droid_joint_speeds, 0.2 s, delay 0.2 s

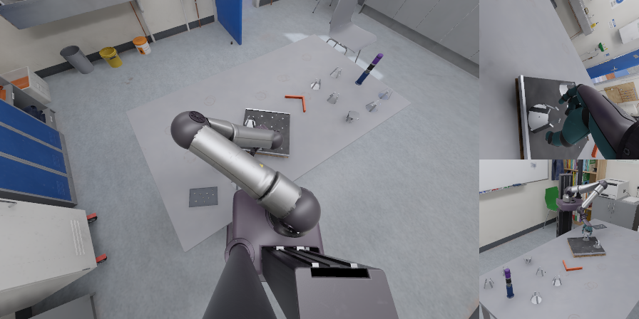R joints -58 74 -56 129 -33 -60 40, 467 52 95, 20 -25 -95, 79 61 1, 43, tips 15 7 124, 15 86 125, 6 43 74, -10 40 66, -21 39 59. Torso joints 748. Base. Camera 2 156 851, 41 0 -91, 1 -100 0

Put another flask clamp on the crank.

[-0.02, -0.05, -0.03, 0.02, -0.05, 0.02, 0.01, 0.55, 0.000, 0.000, 0.000, 0.000, 0.000, 0.000, 0.000, 0.000, 0.000, 0.000, 0.000, 0.000, 0.000, 0.000, 0.000, 0.000, 0.000, 0.000, 0.00]
